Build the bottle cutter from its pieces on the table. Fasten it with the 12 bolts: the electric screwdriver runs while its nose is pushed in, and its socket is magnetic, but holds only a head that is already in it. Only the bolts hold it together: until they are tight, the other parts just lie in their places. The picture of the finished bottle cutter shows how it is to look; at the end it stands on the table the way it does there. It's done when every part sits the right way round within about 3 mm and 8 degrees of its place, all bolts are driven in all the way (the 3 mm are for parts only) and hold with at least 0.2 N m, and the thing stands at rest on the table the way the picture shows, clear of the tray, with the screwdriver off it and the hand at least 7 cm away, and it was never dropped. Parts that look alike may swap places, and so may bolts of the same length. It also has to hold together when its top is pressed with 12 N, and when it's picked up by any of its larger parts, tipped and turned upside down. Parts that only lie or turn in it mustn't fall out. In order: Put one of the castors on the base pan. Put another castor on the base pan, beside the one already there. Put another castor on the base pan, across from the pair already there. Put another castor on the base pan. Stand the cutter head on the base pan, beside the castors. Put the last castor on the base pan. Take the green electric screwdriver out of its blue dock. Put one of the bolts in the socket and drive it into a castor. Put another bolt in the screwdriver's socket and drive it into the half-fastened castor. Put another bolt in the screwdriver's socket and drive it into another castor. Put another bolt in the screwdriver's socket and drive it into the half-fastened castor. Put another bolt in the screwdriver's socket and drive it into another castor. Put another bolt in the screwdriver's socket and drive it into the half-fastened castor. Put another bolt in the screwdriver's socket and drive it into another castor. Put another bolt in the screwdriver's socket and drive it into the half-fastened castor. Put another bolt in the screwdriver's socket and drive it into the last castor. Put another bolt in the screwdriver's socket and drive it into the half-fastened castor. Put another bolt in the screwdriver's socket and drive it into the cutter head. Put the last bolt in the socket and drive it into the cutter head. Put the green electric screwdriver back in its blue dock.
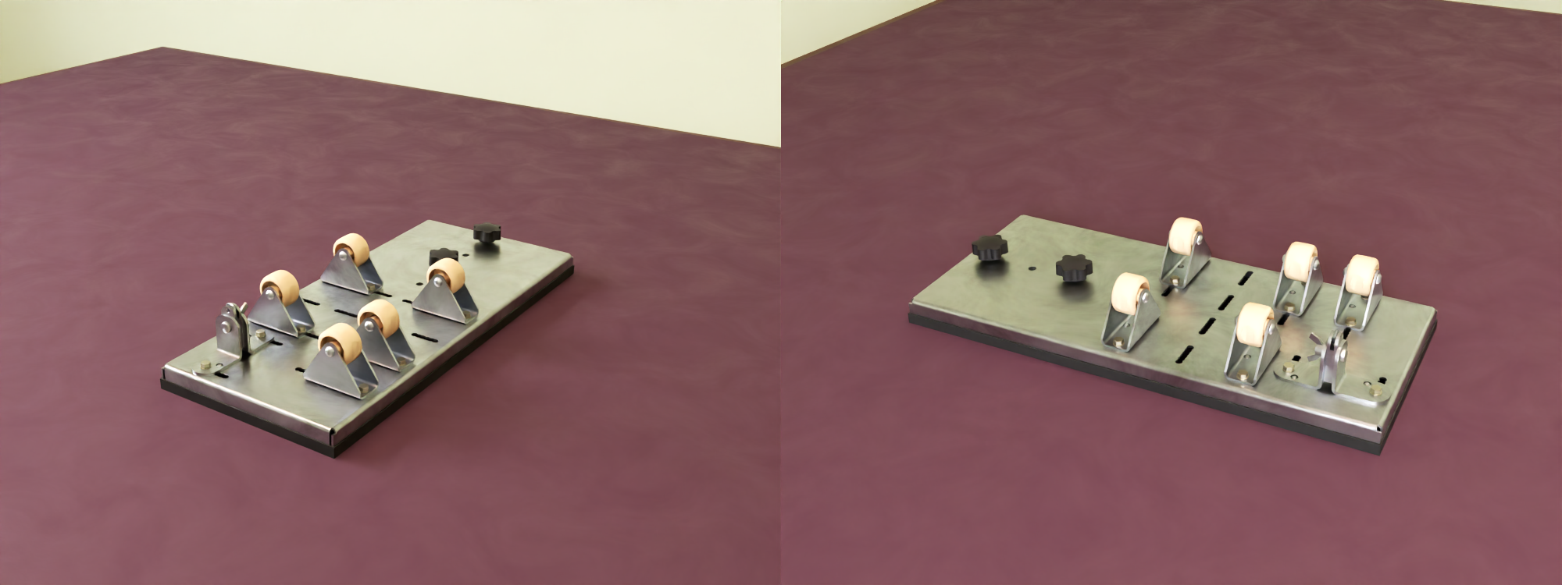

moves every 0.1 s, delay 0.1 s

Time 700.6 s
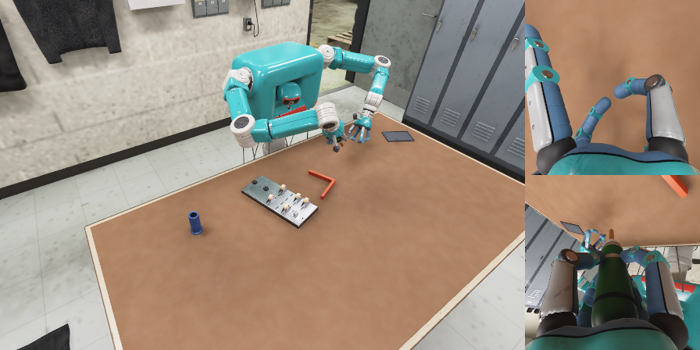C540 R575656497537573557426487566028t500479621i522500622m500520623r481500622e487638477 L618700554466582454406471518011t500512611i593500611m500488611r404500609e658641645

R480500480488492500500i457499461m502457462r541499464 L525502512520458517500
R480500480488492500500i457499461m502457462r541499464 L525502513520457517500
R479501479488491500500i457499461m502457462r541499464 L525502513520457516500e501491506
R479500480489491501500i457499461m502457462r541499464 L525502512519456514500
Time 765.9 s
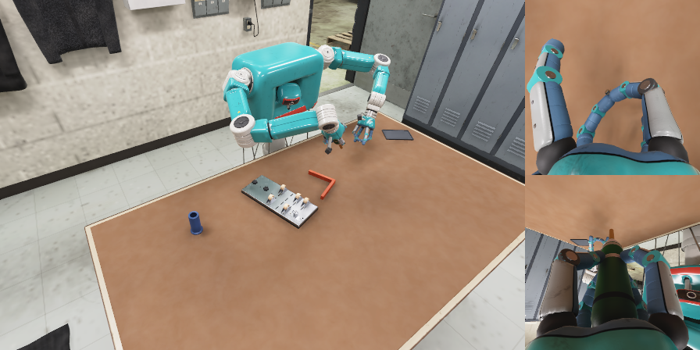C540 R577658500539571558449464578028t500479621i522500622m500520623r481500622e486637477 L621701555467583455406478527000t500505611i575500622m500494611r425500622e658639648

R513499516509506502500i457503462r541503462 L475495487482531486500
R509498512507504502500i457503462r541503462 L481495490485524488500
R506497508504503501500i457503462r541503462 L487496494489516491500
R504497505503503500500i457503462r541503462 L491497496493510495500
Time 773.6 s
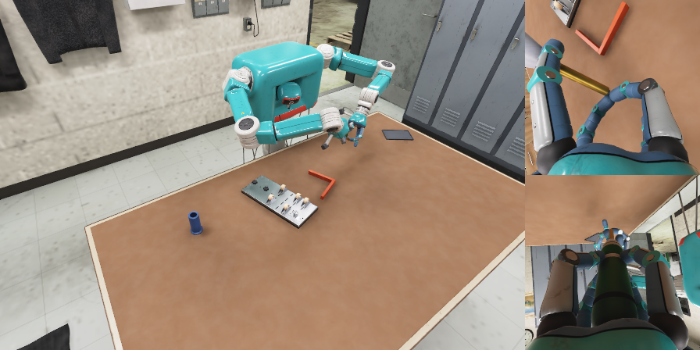C540 R584658508544563564482436575028t500479622i522500622m500520623r481500622e490640478 L601683531462576448431514571000t500505611i575500622m500494611r425500622e656639622

Ri457503462r541503462
Ri457503462r541503462
Ri457503462r541503462
Ri457503462r541503462
Ri457503462r541503462
Ri457503462r541503462
Ri457503462r541503462
Ri457503462r541503462
Ri457503462r541503462
Ri457503462r541503462
Ri457503462r541503462
Ri457503462r541503462
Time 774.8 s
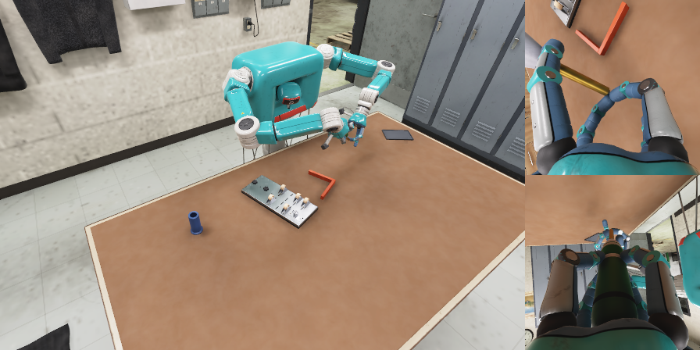C540 R584658508544563564482436575028t500479622i522500622m500520623r481500622e490640478 L601683531462576448431514571000t500505611i575500622m500494611r425500622e656639622

Ri457503462r541503462
Ri457503462r541503462
Ri457503462r541503462
Ri457503462r541503462
Ri457503462r541503462 Lm500510491
Ri457503462r541503462
Ri457503462r541503462
Ri457503462r541503462
Ri457503462r541503462
Ri457503462r541503462
Ri457503462r541503462
Ri457503462r541503462
Ri457503462r541503462
Ri457503462r541503462
Ri457503462r541503462
Ri457503462r541503462 L499498500501499500500
Ri457503462r541503462 L498497500501498501500
Ri457503462r541503462 L498497500501497502500
Ri457503462r541503462 L498497500
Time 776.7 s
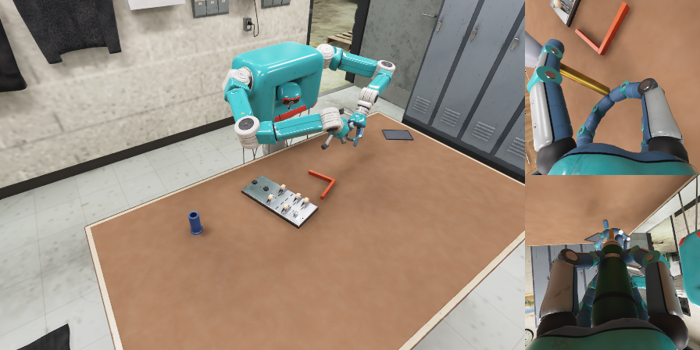C540 R584658508544563564482436575028t500479622i522500622m500520623r481500622e490640478 L600683531462577448430512570000t500505611i575500622m500494611r425500622e655639622

Ri457503462r541503462 L499498500501499501500
Ri457503462r541503462 L499498500500501500500t500497498m500507494
Ri457503462r541503462 L499498500497504497500t500499499m500502498
Ri457503462r541503462 L499498500496507495500t500501500m500499500
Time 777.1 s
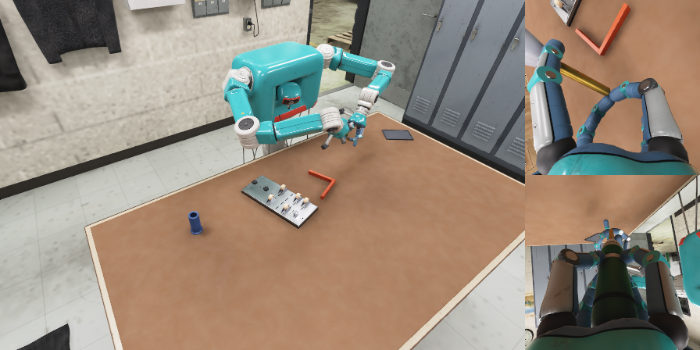C540 R584658508544563564482436575028t500479621i522500622m500520623r481500622e490639478 L600683530461577449430512570000t500505611i575500622m500494611r425500622e655639622

Ri457503462r541503462 L500499500497506495500t500502500m500498500
R499497500i457503462r541503462 L500500501498503497500t500504500m500496500
R497494497i457503463r541503462 L502504506500501500500t500505500m500495500
R494490493500500500500i457503463r541503462 L505507511501499501500t500505500i503500499r497500499
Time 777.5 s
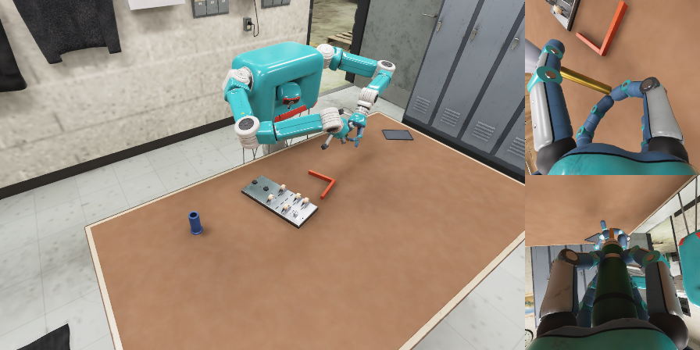C540 R584658508544563564482436575028t500479621i522500622m500520623r481500622e490639478 L600683530462576448436519574003t500508611i575500622m500492611r425500622e655639621

R492490491499499500500i457503462r541503462 L505509513i508500496r492500496
R490492488496497499500i457503462r541503462 L505511515t500501500i512500494r486500493
R487496481491493497500i457503462r541503462 L506515520i511500493r486500492
R483499474485488495500i457503462r541503462 L508519526502498501500i511500493r488500492
